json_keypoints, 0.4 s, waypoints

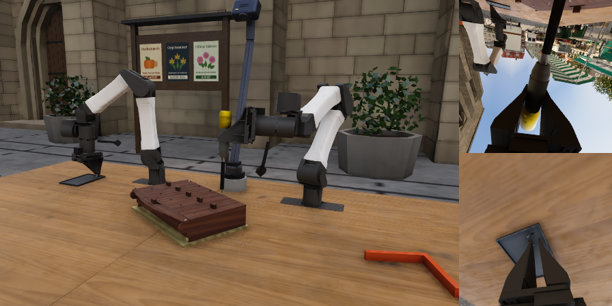R 101 -561 29, 1 -4 -100, 20 98 -4, 12. L 277 73 231, 26 -96 5, 96 26 5, 29. Camera 1119 433 368, -91 -37 -19, -38 93 1
{"right": {"points": [99.3, -555.4, 148.5, 97.9, -576.3, 29.3, 104.4, -545.1, 28.0]}, "left": {"points": [245.7, 188.6, 225.3, 300.6, 79.4, 232.3, 253.5, 66.5, 229.7]}}

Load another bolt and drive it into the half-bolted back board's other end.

{"right": {"points": [111.0, -569.9, 148.7, 117.1, -590.4, 29.6, 109.0, -559.6, 28.1]}, "left": {"points": [245.5, 188.1, 225.2, 298.0, 78.2, 232.0, 255.3, 66.6, 229.7]}}
